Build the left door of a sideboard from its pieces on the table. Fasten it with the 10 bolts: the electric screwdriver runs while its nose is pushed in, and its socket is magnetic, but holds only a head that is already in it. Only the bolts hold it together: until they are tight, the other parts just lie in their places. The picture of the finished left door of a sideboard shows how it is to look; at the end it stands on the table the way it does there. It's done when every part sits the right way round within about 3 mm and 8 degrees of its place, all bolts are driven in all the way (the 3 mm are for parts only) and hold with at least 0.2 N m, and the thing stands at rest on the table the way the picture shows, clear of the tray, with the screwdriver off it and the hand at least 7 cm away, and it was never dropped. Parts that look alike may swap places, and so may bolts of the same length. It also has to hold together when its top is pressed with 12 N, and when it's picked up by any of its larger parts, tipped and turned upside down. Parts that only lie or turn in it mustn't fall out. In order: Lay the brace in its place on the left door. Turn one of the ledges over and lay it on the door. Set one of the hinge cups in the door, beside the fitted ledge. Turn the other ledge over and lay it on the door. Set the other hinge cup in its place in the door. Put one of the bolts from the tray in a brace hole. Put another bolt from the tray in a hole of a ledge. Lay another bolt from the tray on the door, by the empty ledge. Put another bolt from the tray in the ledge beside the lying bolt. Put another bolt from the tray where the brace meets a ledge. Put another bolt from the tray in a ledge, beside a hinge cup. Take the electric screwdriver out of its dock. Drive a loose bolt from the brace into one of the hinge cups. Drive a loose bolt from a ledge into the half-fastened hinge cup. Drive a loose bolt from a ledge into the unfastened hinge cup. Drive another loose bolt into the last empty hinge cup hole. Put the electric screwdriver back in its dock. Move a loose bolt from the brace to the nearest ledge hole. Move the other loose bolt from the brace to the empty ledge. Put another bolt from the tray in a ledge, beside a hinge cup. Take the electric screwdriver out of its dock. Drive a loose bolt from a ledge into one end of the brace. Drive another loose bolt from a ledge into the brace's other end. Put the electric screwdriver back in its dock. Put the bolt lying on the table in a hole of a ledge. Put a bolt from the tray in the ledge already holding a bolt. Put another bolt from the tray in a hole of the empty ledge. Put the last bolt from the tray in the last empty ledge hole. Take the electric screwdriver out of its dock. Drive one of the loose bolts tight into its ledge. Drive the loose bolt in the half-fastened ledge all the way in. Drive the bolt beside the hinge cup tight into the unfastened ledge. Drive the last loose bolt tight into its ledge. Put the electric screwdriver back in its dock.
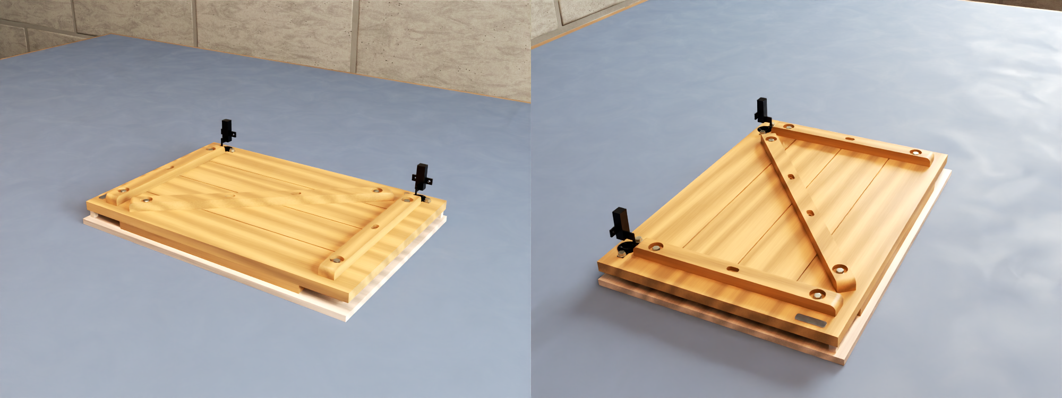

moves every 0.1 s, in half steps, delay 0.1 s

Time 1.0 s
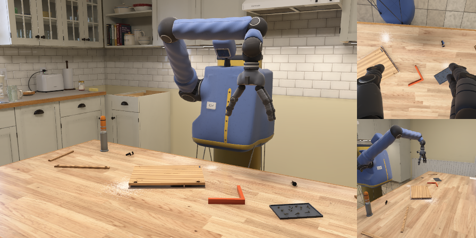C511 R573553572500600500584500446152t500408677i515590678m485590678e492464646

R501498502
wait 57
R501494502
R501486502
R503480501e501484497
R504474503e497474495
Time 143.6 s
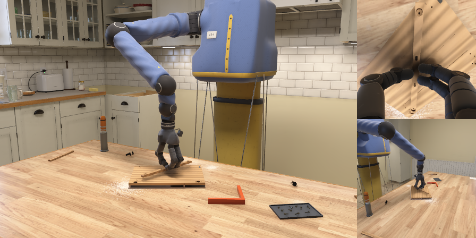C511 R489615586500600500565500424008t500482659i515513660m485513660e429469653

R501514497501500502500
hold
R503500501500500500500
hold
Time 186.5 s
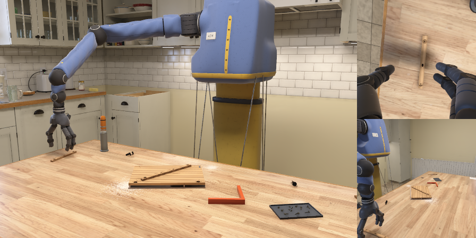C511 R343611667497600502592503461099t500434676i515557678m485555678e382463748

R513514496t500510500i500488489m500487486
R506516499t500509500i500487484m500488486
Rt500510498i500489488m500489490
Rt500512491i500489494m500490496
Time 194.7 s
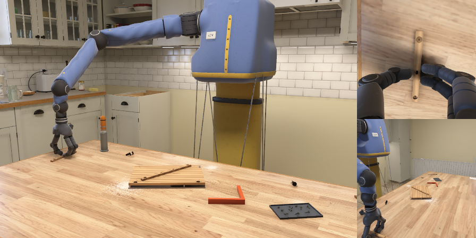C511 R347625665500600500592500461017t500479659i515519660m485519660e384470743

Rt500504500i500496500m500495500
Ri500496500m500495500
Rt500504499i500496500m500495500
Rt500504499i500496500m500495500
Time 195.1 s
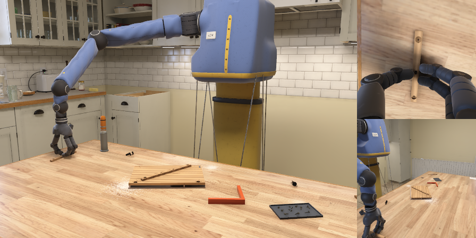C511 R347625665500600500592500461009t500482659i515515660m485514660e384470743

Rt500500499i500496500m500500499
Rt500502498i500499499m500498498
Rt500504497i500498498m500497497
Rt500505497m500496498
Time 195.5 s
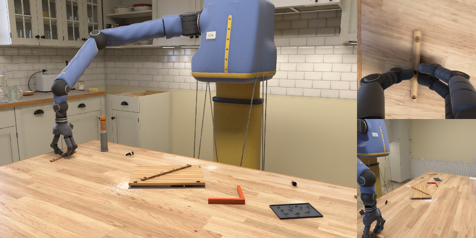C511 R347625665500600500592500461008t500482659i515513660m485513660e384470743

hold
Ri500497499
hold
hold
hold
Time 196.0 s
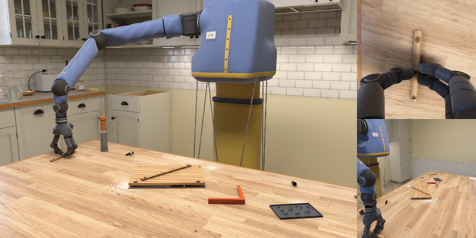C511 R347625665500600500592500461008t500482659i515513660m485513660e384470744

Ri500497498
hold
R503492501
R503476501m500496499
R505462497
R517460489
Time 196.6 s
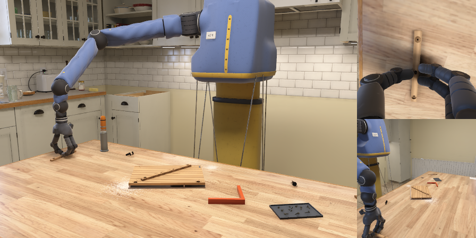C511 R347623665500600500592500461008t500482659i515513660m485513660e383469744

R534464479502498499500t500505498
R549472469502494499500
R562480459500492500500m500496498
R573488449500492500500e504500462
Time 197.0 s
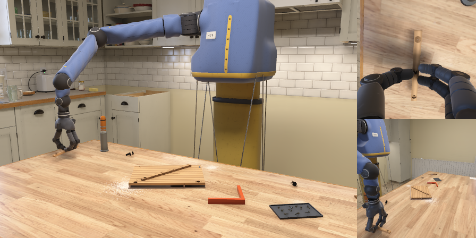C511 R354616660500600500593500463008t500482659i515513660m485513661e383466745

R579492443500492500500
R580492441500492500500
R580494445502492499500
R581494447502490499500e511506446
